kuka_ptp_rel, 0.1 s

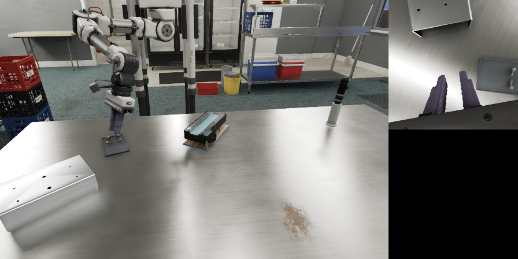R joints 63 98 -105 103 75 -76 -84, 770 -175 144, 19 -27 -94, -79 -61 2, 22. Torso joints 690. Base. Camera 1508 17 520, -88 10 -47, 11 99 -1

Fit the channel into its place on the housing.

PTP_REL {A1 0.77, A2 0.32, A3 -2.10, A4 -0.01, A5 -3.42, A6 1.61, A7 1.25}
